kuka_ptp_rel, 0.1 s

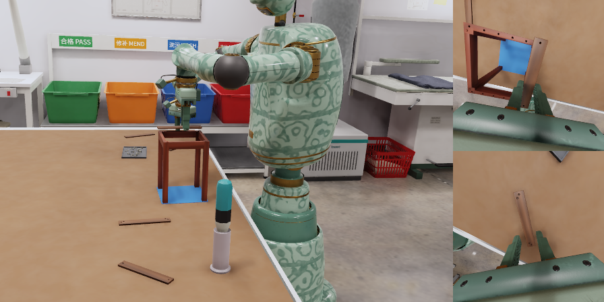R joints 61 75 -81 120 -137 85 -24, 363 -355 59, 0 0 -100, 73 -68 0, 32. L joints 97 40 -89 119 -126 110 46, 412 142 218, 0 0 -100, 5 -100 0, 22. Torso joints 312. Base. Camera 604 1670 588, -20 -94 -28, -98 20 5

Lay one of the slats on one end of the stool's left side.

L: PTP_REL {A1 -0.16, A2 -0.01, A3 -0.08, A4 -0.03, A5 -0.13, A6 -0.14, A7 0.05}
L: GRIP(16.3)
